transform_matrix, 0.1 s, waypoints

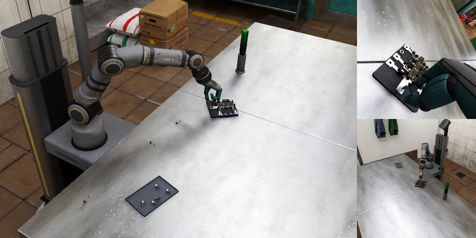R 444 335 52, -9 -11 -99, 79 59 -14, 0, tips 13 30 104, 13 49 105, 5 36 62. Base. Camera 998 -835 949, -41 68 -61, 85 52 1
matrix: -0.601 0.794 -0.090 0.444 0.798 0.592 -0.110 0.335 -0.034 -0.138 -0.990 0.052; gripper: 0.000; thumb: 0.013 0.030 0.104; index: 0.013 0.049 0.105; middle: 0.005 0.036 0.062
base: 0.000 0.000 0.000

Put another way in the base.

matrix: -0.850 0.516 -0.111 0.428 0.516 0.771 -0.373 0.272 -0.107 -0.374 -0.921 0.036; gripper: 0.001; thumb: 0.012 0.031 0.104; index: 0.013 0.048 0.106
